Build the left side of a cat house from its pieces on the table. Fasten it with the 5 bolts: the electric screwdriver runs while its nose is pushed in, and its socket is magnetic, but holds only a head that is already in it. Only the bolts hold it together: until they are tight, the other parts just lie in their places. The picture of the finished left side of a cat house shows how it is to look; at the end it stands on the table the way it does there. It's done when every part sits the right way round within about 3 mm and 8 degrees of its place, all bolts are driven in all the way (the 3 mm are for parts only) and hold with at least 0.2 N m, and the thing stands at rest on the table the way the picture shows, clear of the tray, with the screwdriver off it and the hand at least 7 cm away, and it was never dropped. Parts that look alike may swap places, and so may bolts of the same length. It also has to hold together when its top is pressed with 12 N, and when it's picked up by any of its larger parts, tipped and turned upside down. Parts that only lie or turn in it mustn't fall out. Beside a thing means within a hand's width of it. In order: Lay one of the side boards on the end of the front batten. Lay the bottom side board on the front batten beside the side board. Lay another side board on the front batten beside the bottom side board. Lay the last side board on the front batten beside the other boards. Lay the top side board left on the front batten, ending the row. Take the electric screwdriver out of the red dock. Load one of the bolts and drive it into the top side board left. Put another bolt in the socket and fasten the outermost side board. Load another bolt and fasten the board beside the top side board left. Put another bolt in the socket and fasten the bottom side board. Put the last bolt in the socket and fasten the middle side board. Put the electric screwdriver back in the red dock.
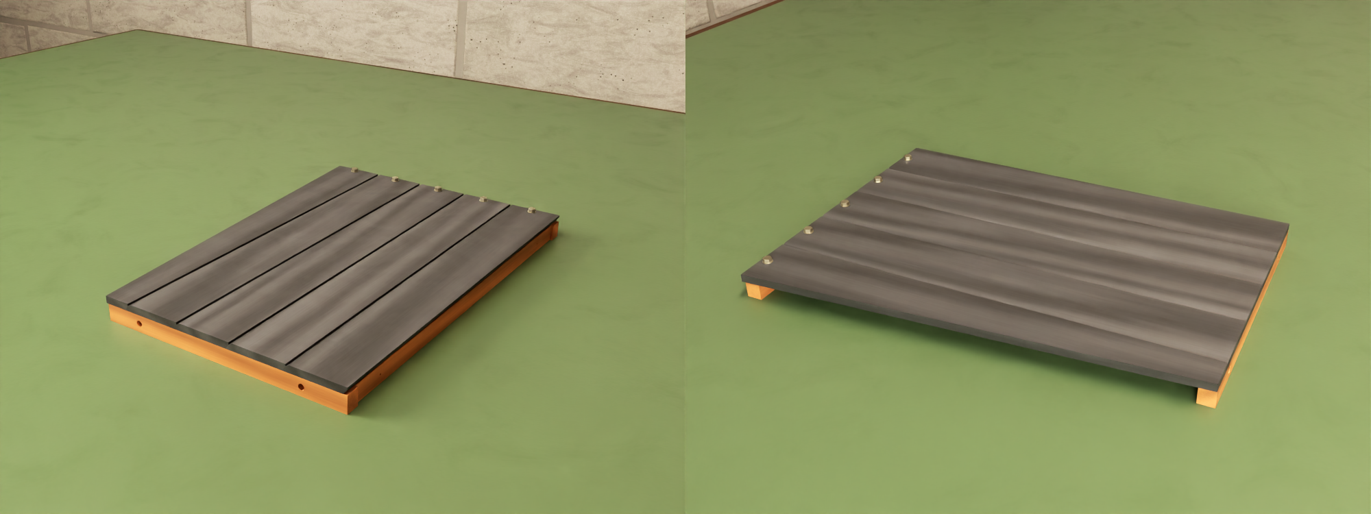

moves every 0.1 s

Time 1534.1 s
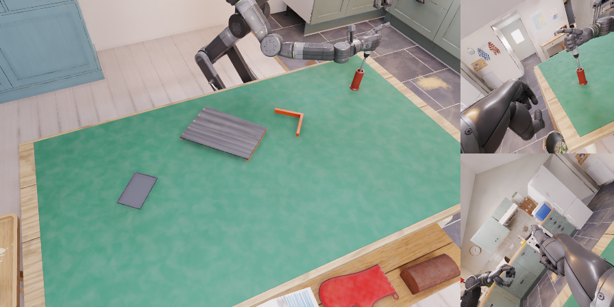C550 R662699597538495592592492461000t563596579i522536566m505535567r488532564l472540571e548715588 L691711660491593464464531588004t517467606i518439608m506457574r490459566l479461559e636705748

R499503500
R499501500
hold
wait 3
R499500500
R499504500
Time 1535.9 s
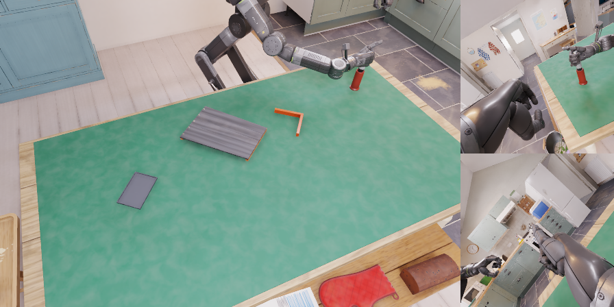C550 R663720598538495592592492461000t563596579i522536566m505535567r488532564l472540571e551717594 L691711660491593464464531588004t517467606i518439608m506457574r490459566l479461559e636705748

R499502500
hold
R499499501
hold
hold
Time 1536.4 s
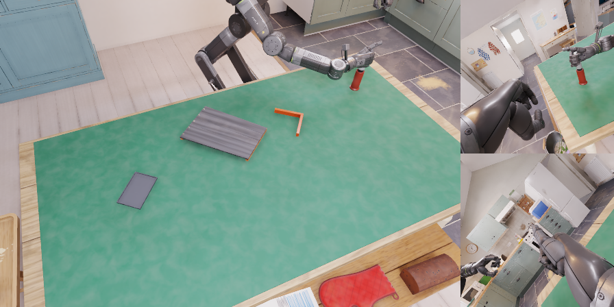C550 R663721598539496592592492461000t563596579i522536566m505535567r488532564l472540571e551717594 L691711660491593464464531588004t517467606i518439608m506457574r490459566l479461559e636706748

hold
Ri500502496m500504495r500503496
Ri500504503m500505503r500505503l500502500
R498498500i500510508m500511509r500510508l499503498
R499497501t501500500i500520521m500522524r499521522l498510505
Ri501536531m500540535r498537533l498518514
